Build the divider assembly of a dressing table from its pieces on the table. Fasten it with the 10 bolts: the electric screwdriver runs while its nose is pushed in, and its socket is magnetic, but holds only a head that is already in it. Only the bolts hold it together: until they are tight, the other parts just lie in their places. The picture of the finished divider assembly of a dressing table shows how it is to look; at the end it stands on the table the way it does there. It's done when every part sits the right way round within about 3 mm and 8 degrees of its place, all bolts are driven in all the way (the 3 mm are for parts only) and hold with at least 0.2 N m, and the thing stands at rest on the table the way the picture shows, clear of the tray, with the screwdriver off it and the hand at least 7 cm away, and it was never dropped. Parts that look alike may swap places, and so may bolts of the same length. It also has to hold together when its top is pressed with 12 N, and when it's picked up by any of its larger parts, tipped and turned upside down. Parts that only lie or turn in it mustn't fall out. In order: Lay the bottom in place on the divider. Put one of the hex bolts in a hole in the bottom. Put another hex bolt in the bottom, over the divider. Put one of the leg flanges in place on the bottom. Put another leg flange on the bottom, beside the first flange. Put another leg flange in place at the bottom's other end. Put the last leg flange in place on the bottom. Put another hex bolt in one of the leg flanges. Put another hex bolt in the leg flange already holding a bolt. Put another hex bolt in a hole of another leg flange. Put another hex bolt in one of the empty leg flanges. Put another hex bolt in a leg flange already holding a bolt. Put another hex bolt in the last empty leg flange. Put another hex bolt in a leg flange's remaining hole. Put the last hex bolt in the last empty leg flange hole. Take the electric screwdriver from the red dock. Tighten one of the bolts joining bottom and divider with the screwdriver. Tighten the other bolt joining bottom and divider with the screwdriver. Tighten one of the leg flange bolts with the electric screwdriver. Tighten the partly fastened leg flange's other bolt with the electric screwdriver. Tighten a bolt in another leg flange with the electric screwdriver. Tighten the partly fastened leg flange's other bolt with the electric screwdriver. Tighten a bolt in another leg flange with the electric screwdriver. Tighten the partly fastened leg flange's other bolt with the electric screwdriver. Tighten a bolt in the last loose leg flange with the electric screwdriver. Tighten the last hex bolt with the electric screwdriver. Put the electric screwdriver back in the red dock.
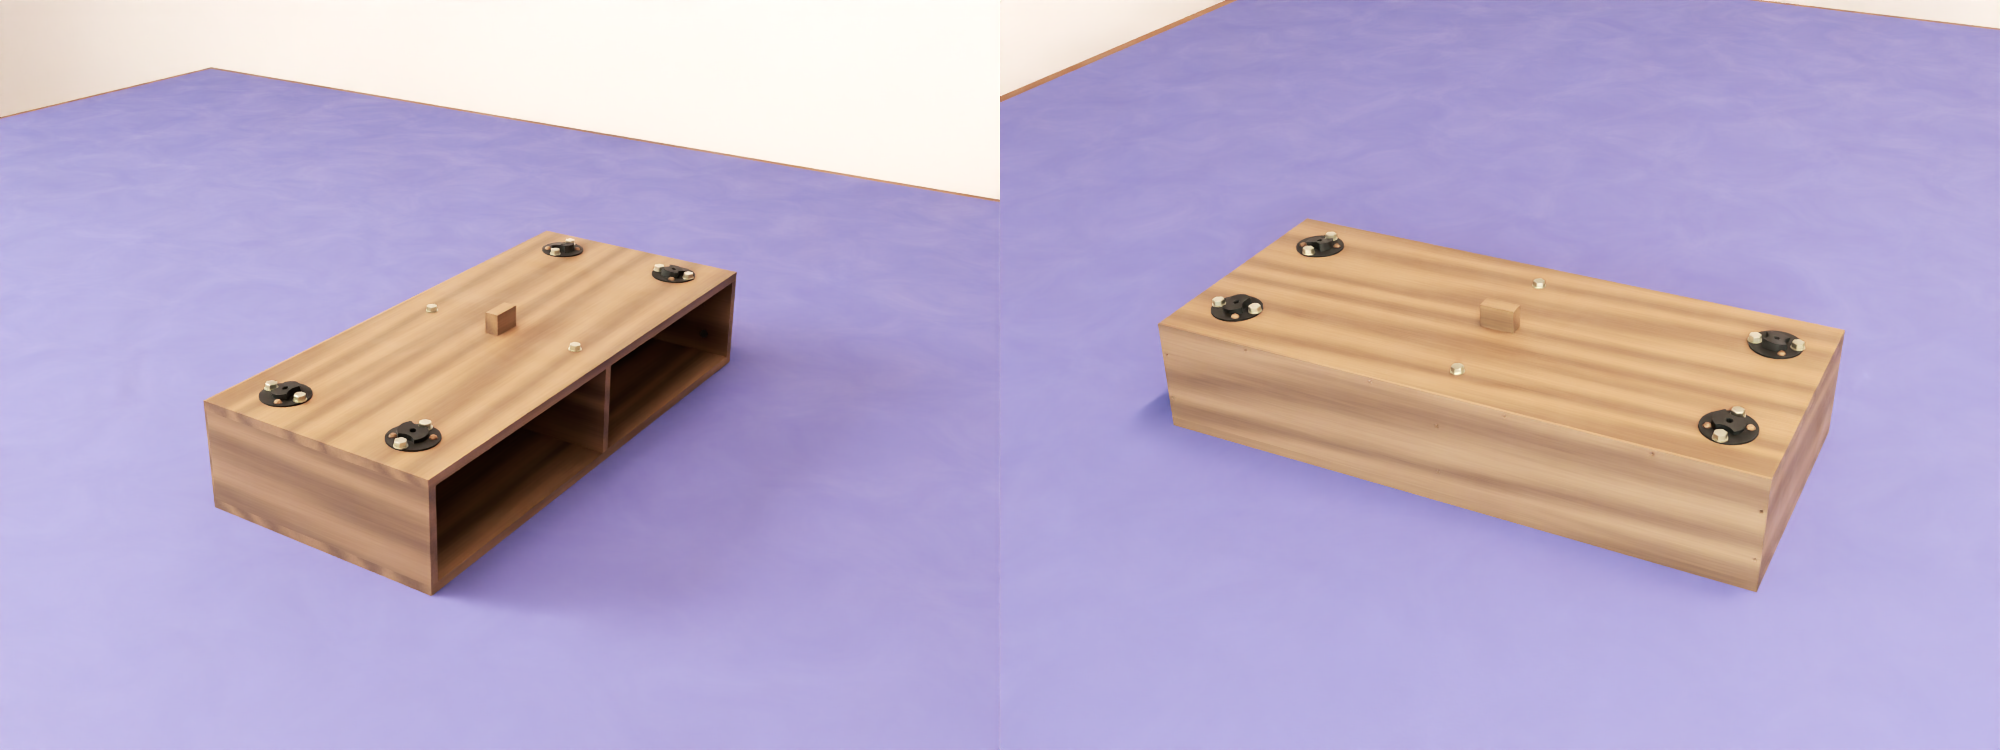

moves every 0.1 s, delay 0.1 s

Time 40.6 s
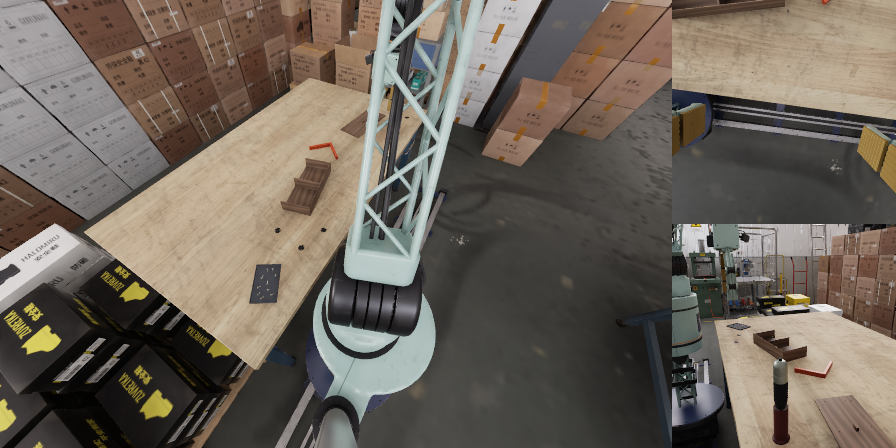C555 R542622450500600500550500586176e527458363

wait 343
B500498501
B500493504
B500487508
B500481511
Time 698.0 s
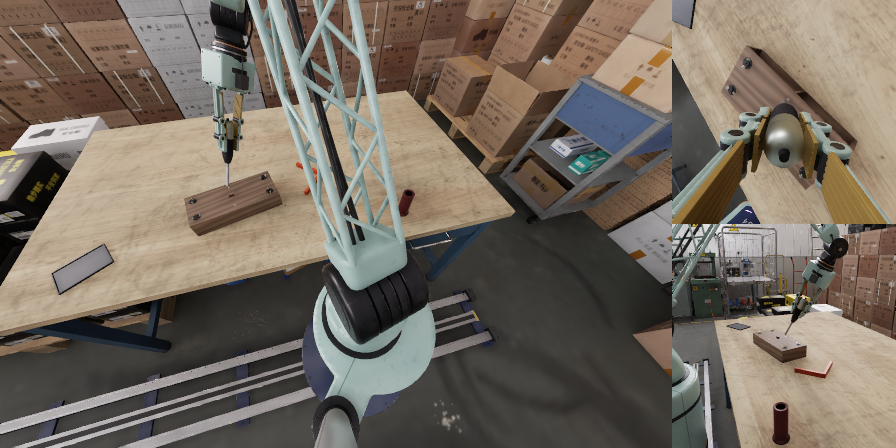C555 R409614408475587458544549576035e471464363

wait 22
R500499500
hold
hold
hold
hold
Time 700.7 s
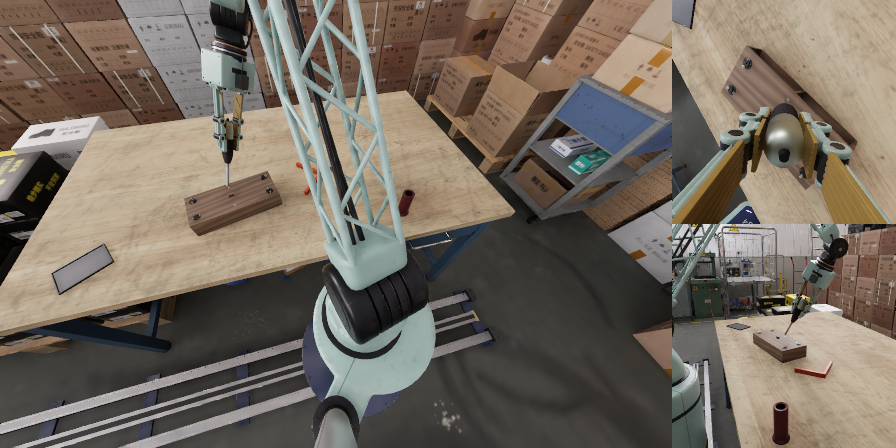C555 R409614408475587458544549576035e471464363

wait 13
R501498500501500499500
R502495499503500498500
R505491498506500497500
R508487497510500495500
R512486496513500493500
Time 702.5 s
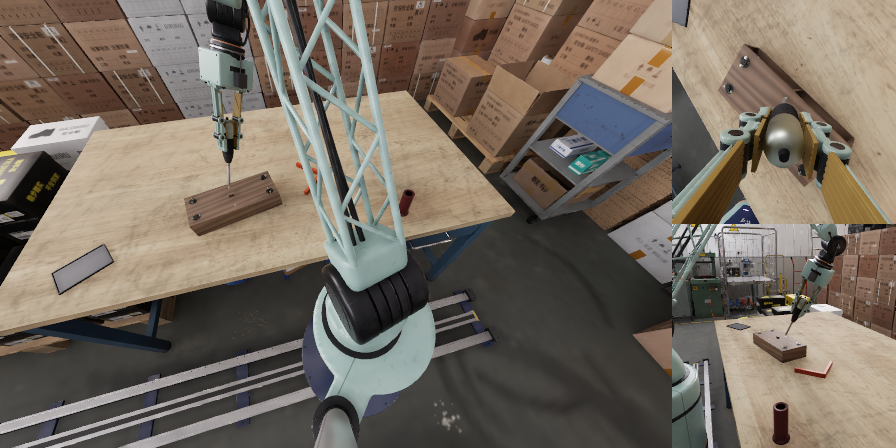C555 R410613407477590462545544577035e471462359

R515487495515500491500
R518489496515500490500
R520492497514499490500
R519496499513499491500
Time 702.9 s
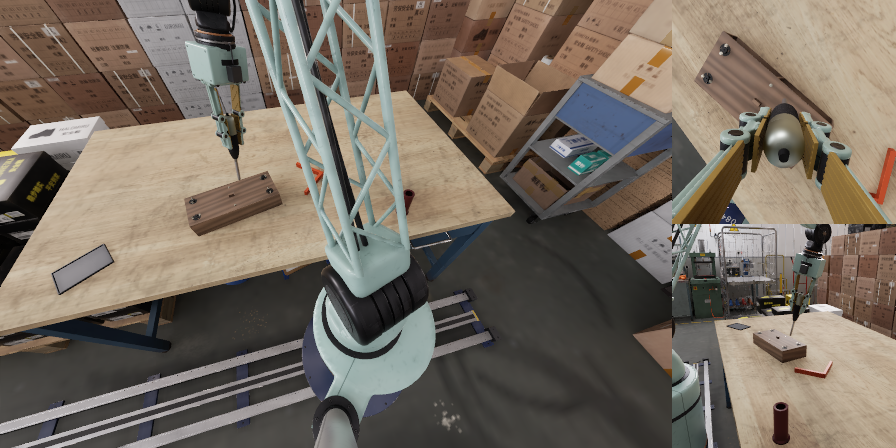C555 R416608406487597481549523584035e475453343

R516499499511500493500
R513499499509500494500
R509499499506500496500
R506499499504500497500
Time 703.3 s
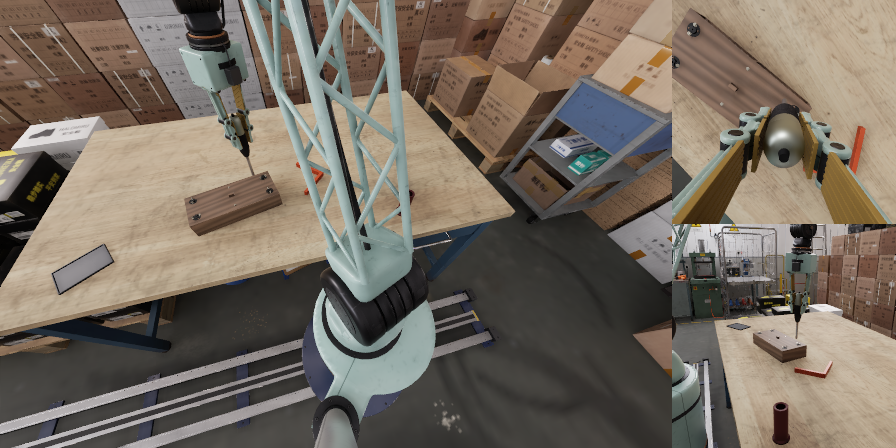C555 R423608405497600497550504586035e477448333

hold
hold
hold
hold
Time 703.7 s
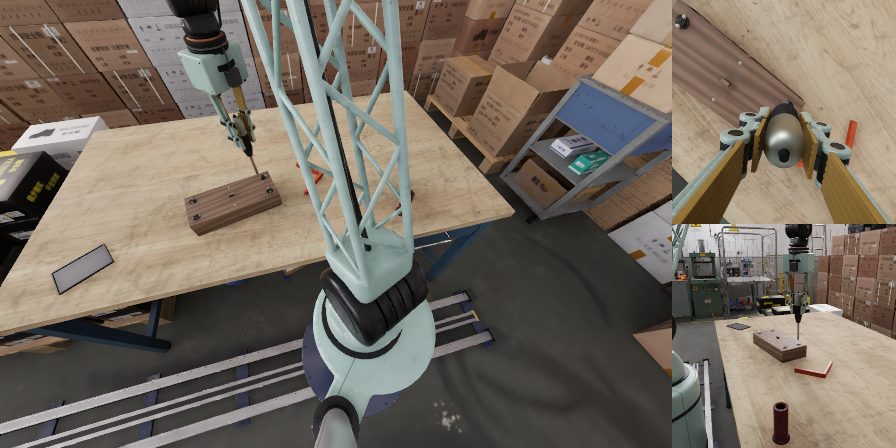C555 R425608405499600501550499586035e477447331

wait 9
R501500499
R505503496
R507505495
R505505496
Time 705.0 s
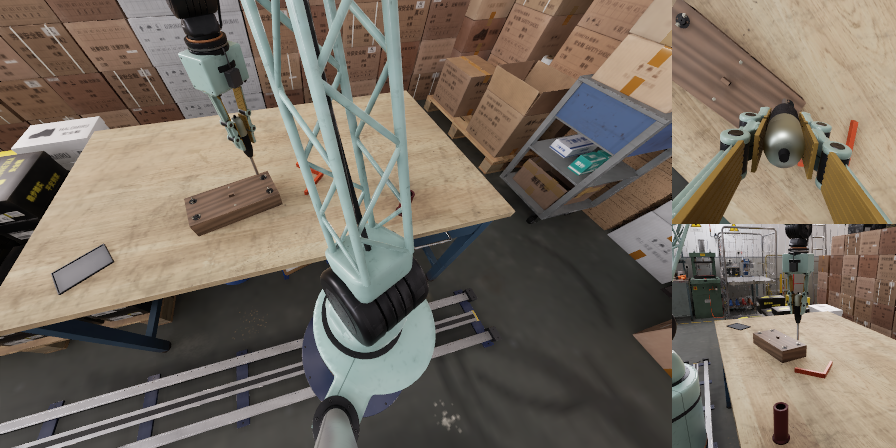C555 R425608404499600501550500586035e477447331

R502503498
hold
R500500500
hold
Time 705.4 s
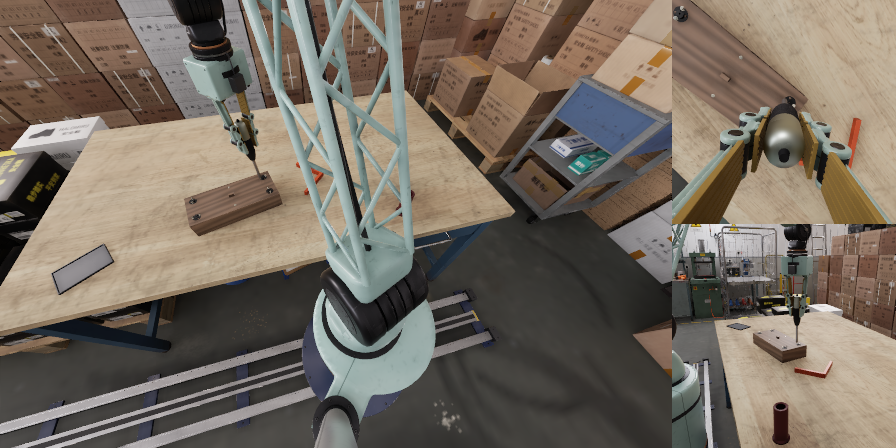C555 R427610403499600501550500586035e477447331

hold
hold
hold
hold
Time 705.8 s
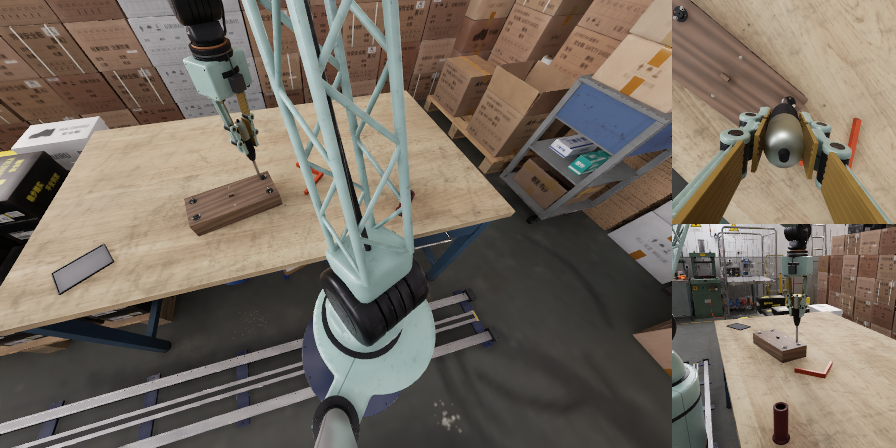C555 R427610403499600501550500586035e477447331

hold
hold
hold
R501499500
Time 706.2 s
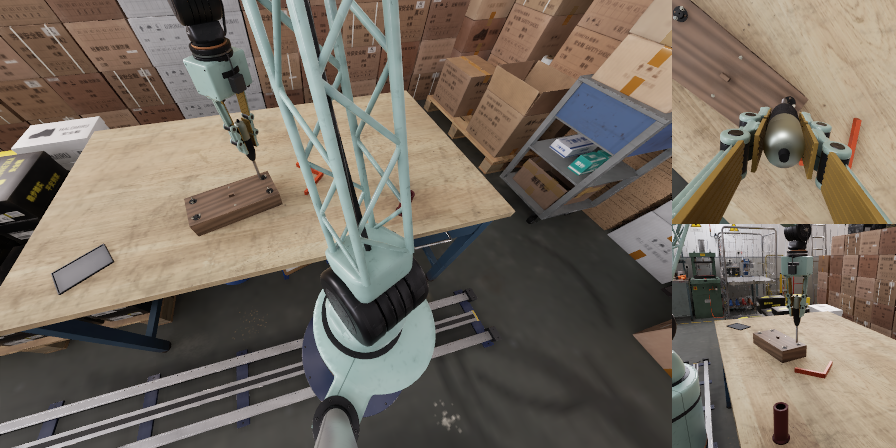C555 R427610403499600501550500586035e477447331

R501499501
hold
R500500501
R500501500
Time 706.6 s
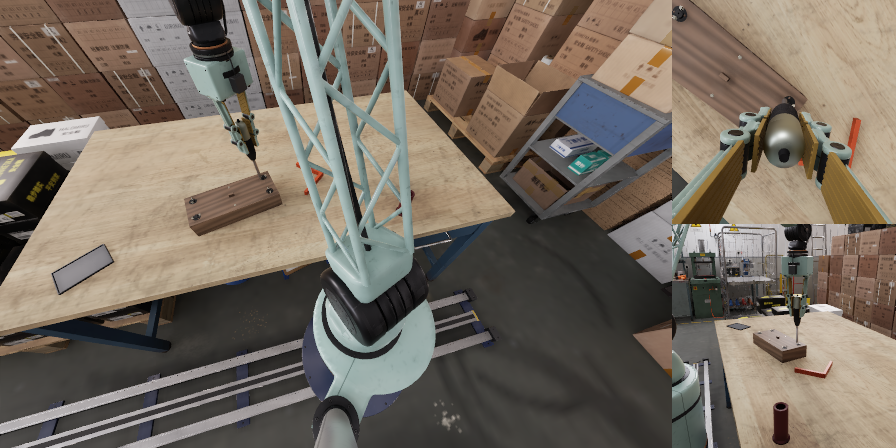C555 R427610403499600501550500586035e477447331

R500502500
R500502500
R501503500
R500503500
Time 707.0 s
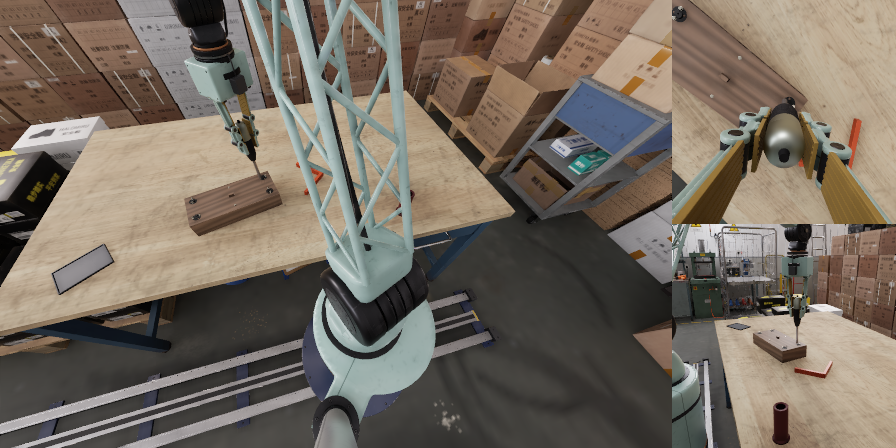C555 R427611403499600501550500586035e477447332

R500503500
hold
R501503500
hold
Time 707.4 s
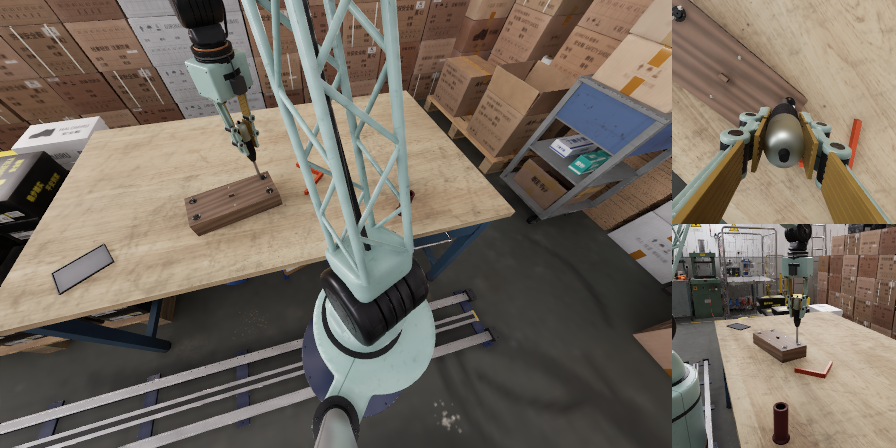C555 R427612403499600500550500586035e477448332

hold
hold
hold
hold
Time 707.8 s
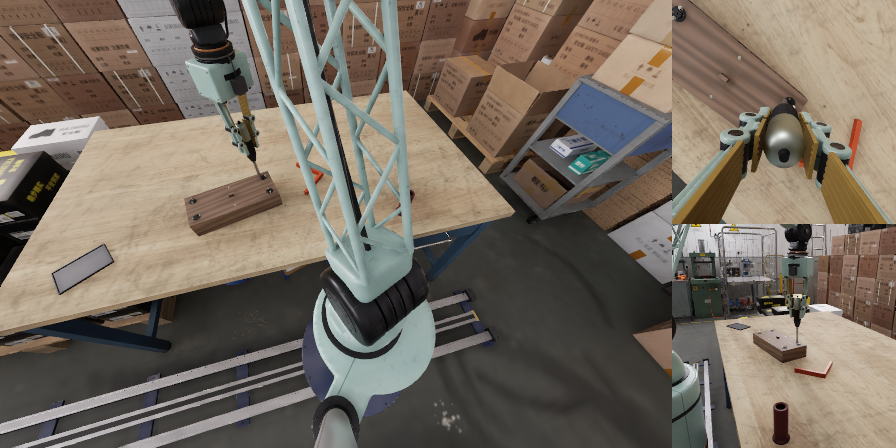C555 R427612403499600501550500586035e477448332

hold
R500503500
hold
hold
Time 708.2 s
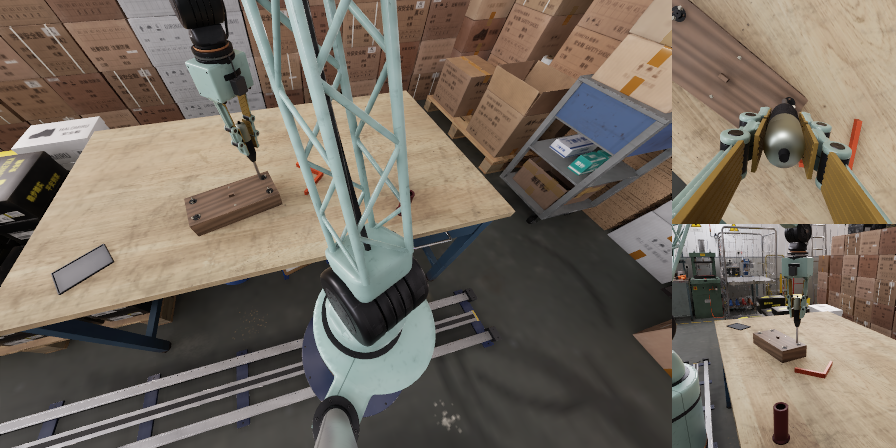C555 R427612403499600501550500586035e477448332

R501503500
hold
hold
hold
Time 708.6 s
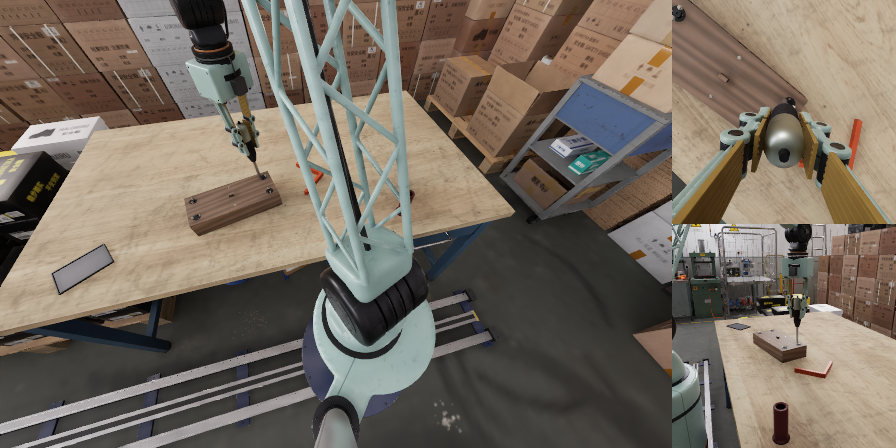C555 R427612403499600500550500586035e477448332

hold
R500503500
hold
R501503500
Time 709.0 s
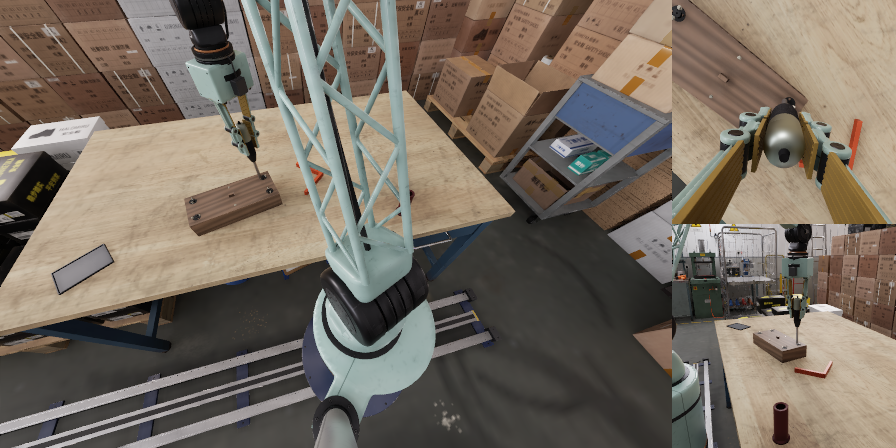C555 R427612403499600500550500586035e477448332

R501503500
hold
hold
hold
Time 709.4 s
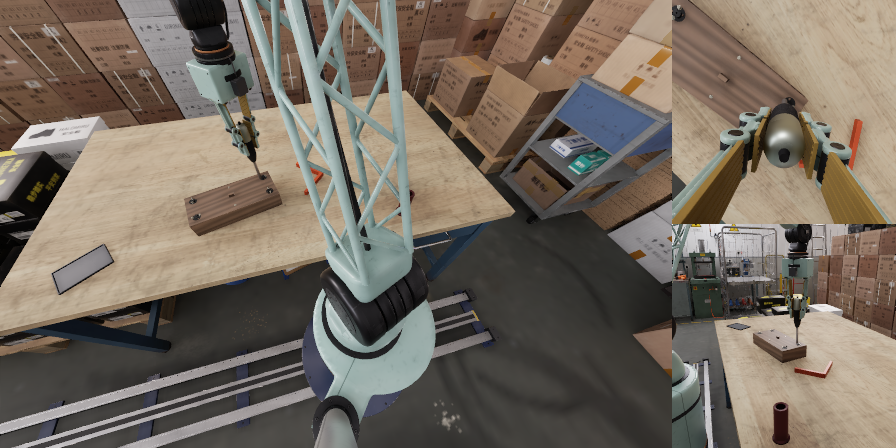C555 R427612403499600500550500586035e477448332

R501503500
hold
hold
R500503500
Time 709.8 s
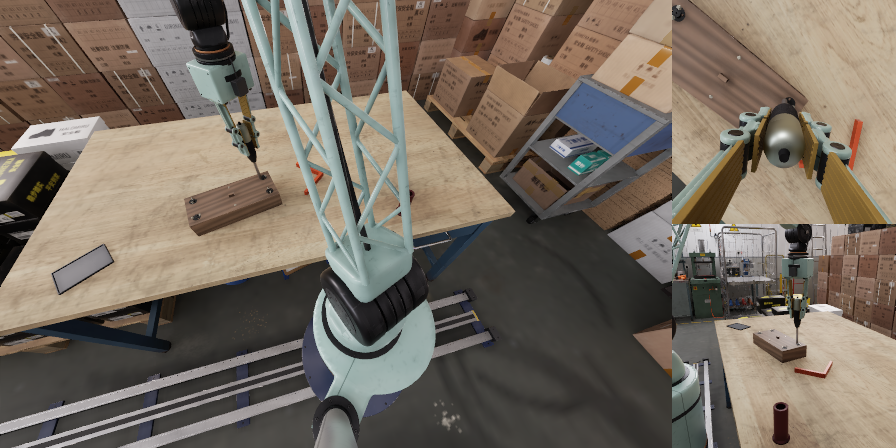C555 R427613404499600500550500586035e477448333

hold
hold
R501503500
hold
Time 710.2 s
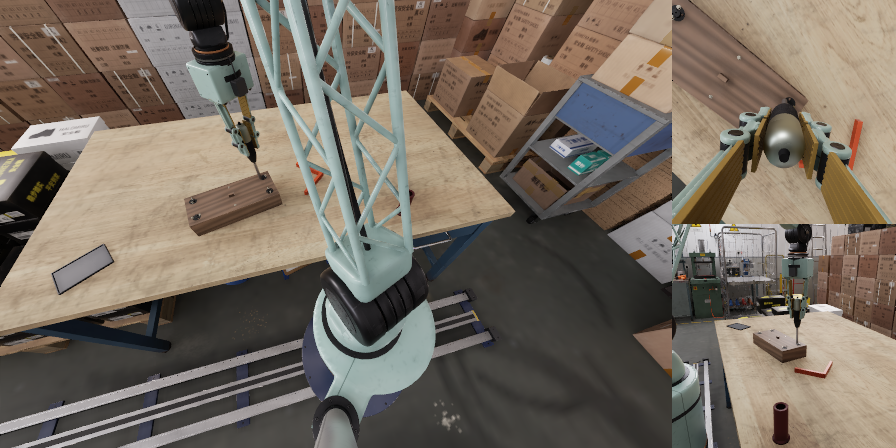C555 R427613404499600500550500586035e476448333

hold
hold
hold
hold
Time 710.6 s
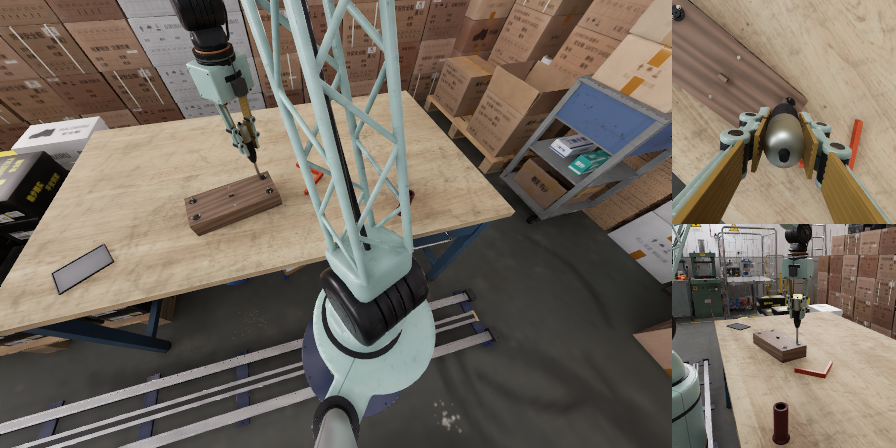C555 R427613404499600500550500586035e476448333

R501503500
hold
R500503500
hold
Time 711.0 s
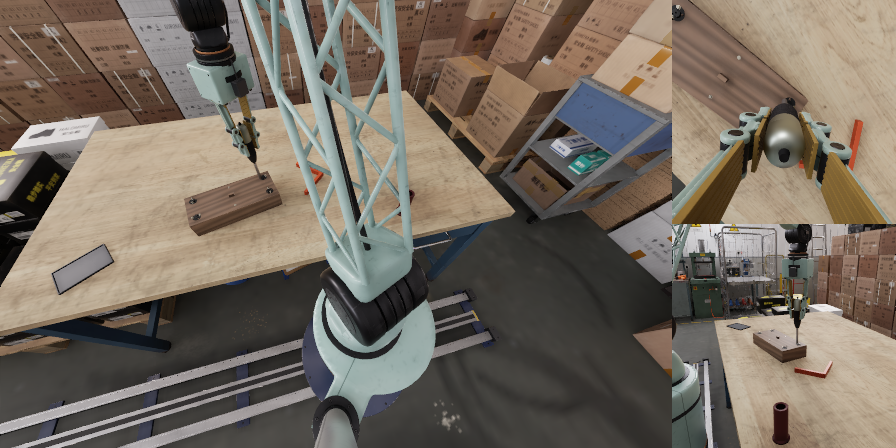C555 R427613404499600500550500586035e476448333

hold
hold
R501503500
hold
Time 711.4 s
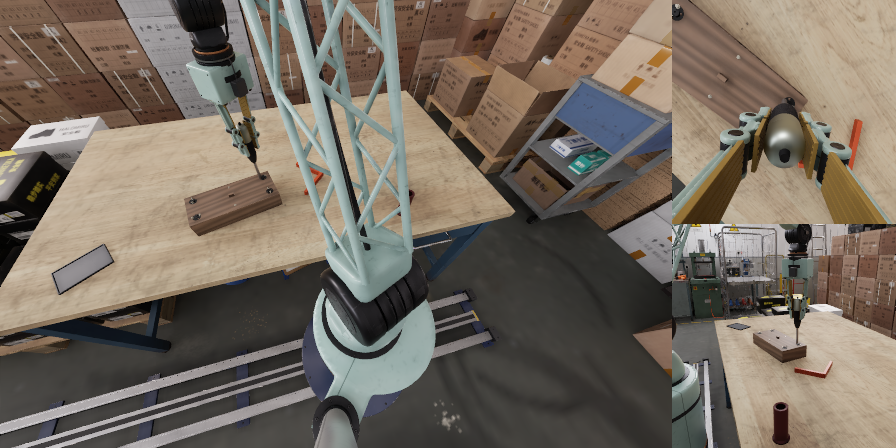C555 R427613404499600501550500586035e476448333

hold
R500503499
hold
hold
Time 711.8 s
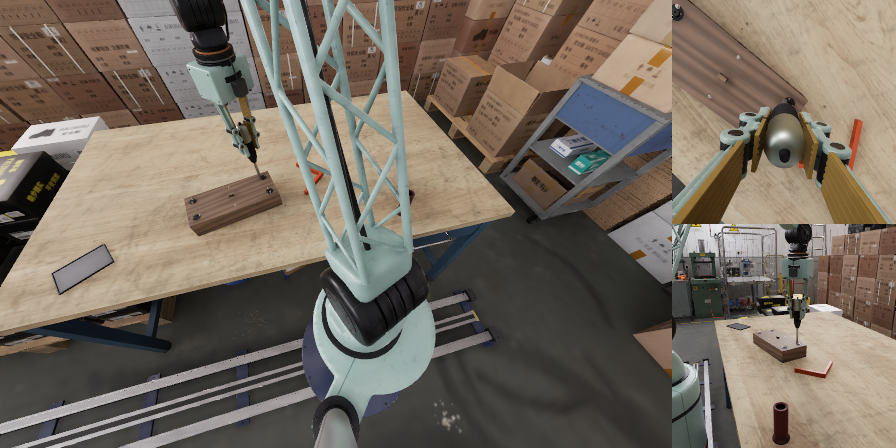C555 R427613404499600501550500586035e476448333

hold
hold
hold
hold
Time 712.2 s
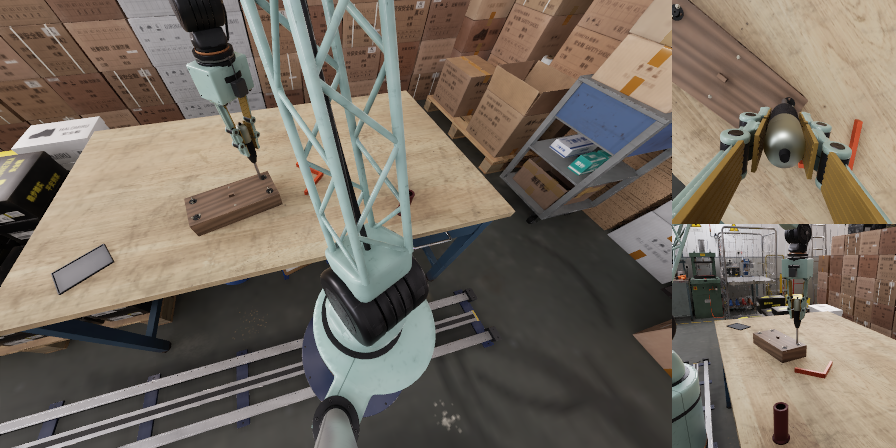C555 R427613404499600501550500586035e476448333

R500502499
R499500497501500499500
R497499495502500499500
R497499494503500498500
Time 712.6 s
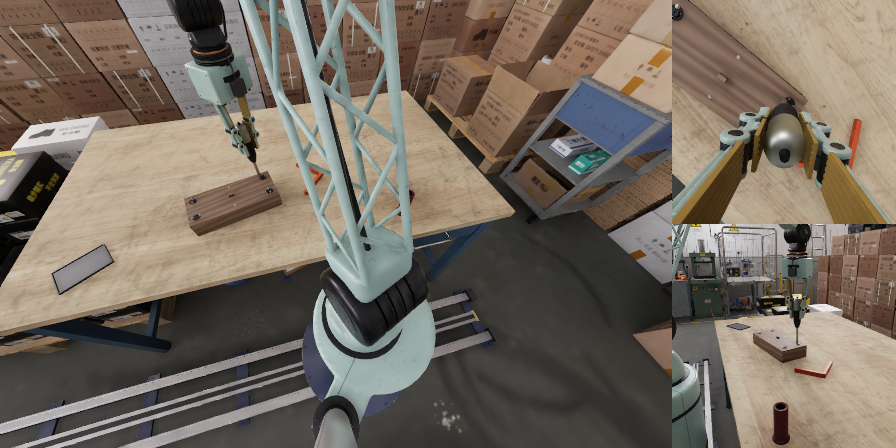C555 R426613403500600502550498586035e476448332

R496501493503500498500
R496502492503500498500
R495502490504500498500
R494502489504500498500
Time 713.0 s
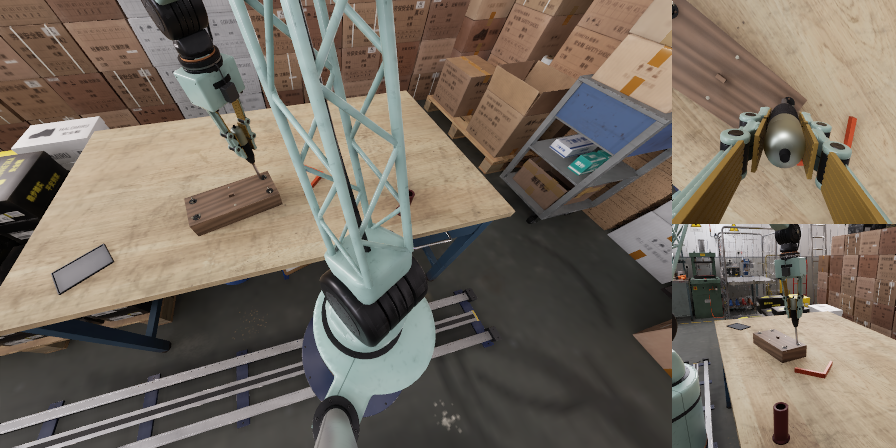C555 R425613400505599510550489586035e474447327

R494503489504500497500
R494504490503500497500
R495504489504500498500
R494504489504500498500
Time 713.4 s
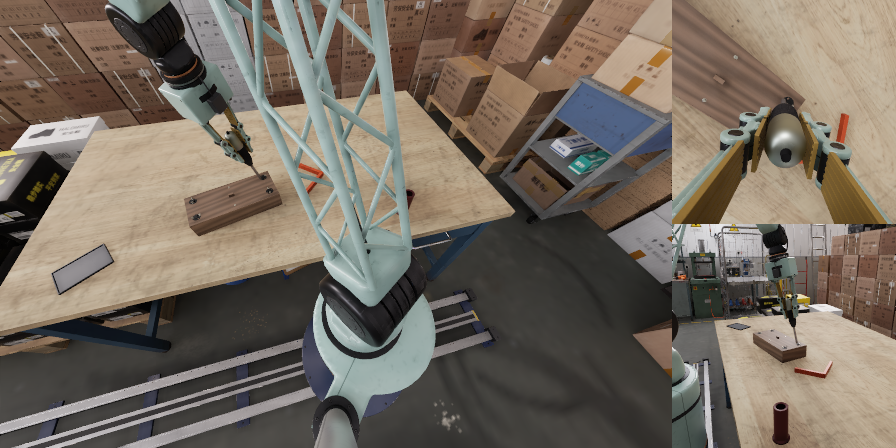C555 R422613396511597522549476583035e471446322

R494505490503499497500
R494504490502499497500
R495505491502500498500
R496505490503500499500
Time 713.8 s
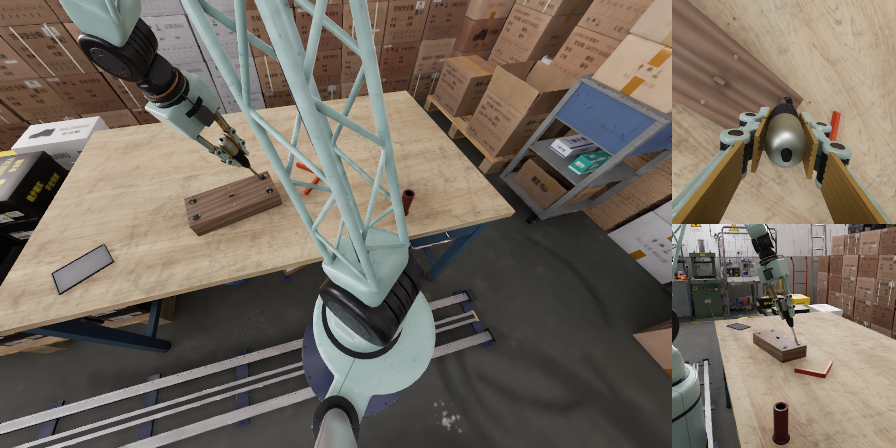C555 R419614392518593532547463580035e465447318

R496506492503500499500
R496505493503500498500
R497505495502500498500
R498505495502500499500
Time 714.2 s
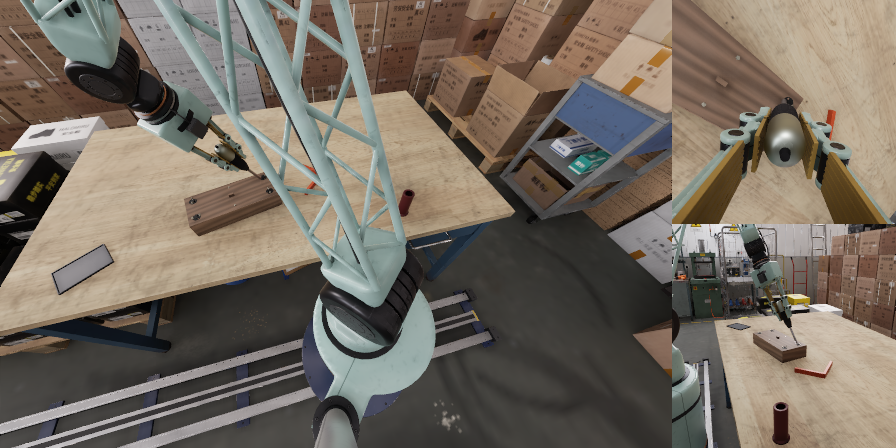C555 R417616388522589539545455577035e460448316

R499502497501500500500
R499500498500500499500
R500500500499501499500
R501499500
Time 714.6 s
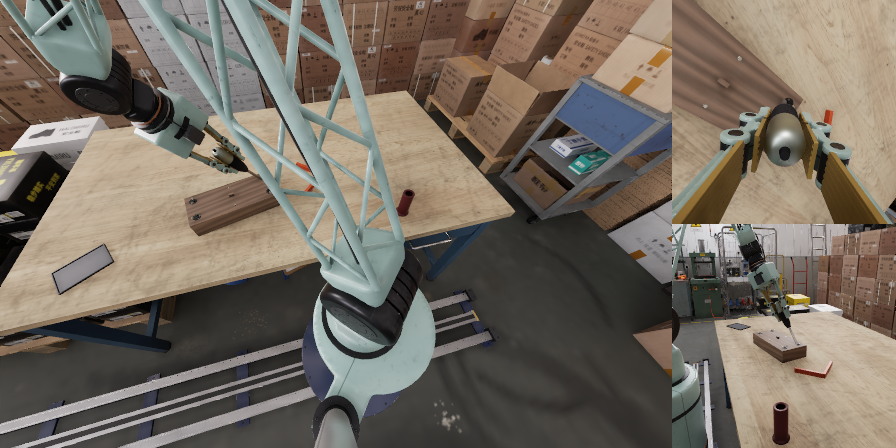C555 R417617387523588542544452576035e457449314

R502497500
R501495500
R500493500500500499500
R500492500
